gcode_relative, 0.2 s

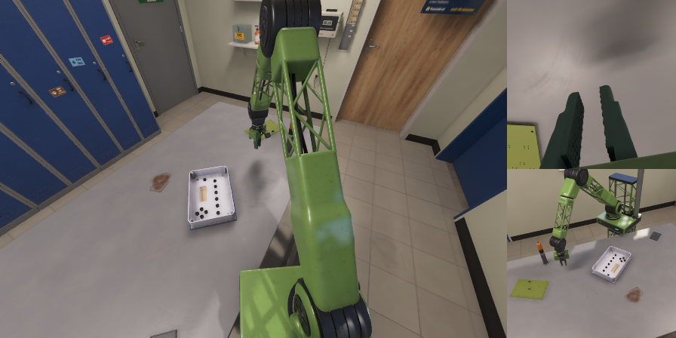R 841 108 80, 0 -1 -100, -80 61 0, 20. Base. Head -4 46. Camera 20 189 745, 69 -5 -72, -7 -100 0

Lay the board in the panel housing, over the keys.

G91 G1 X22.2 Y-3.9 Z-0.9 A0.0 B0.3 C-7.6 S20.4
